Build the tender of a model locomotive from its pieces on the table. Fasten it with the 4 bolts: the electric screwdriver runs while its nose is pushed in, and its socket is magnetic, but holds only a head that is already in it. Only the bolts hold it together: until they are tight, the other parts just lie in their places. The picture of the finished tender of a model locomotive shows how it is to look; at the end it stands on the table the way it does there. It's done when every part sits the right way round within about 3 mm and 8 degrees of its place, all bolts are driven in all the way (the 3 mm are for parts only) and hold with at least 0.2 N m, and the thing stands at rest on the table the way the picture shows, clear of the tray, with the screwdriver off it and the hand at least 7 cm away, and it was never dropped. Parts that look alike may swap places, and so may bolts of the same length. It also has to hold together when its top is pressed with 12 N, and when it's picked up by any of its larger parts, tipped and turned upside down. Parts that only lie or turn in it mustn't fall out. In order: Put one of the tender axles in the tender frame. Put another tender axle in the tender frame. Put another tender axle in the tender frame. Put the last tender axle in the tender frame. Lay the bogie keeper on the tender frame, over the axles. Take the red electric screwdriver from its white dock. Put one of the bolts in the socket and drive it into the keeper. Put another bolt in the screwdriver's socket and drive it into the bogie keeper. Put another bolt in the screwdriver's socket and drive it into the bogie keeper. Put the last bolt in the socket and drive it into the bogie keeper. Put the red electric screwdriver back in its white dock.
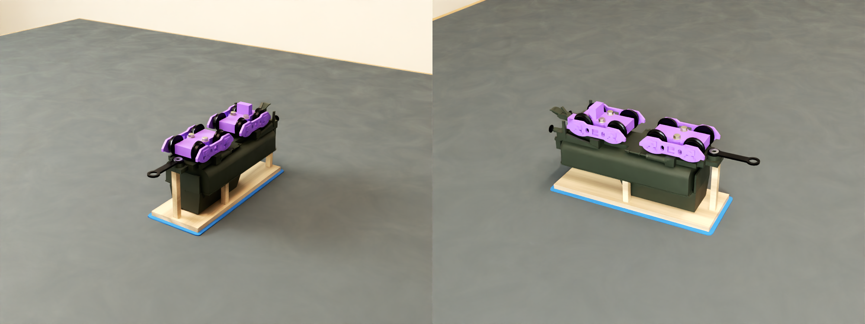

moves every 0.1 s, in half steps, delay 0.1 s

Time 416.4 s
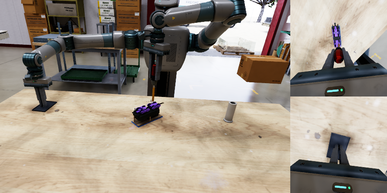C527 R359634472500600500400500501006e369556555 L513580458499600500432500573030e597501473

hold
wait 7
R503498503500504500500
R501496501500524500500
R501492501500548500500
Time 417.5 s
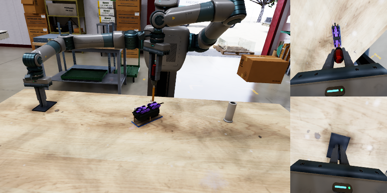C527 R359634472500600500400500503006e369556555 L513580458499600500432500573030e597501473

R501488501499566501500
R501486501499572501500
R501488501499574501500
R503488500500574500500
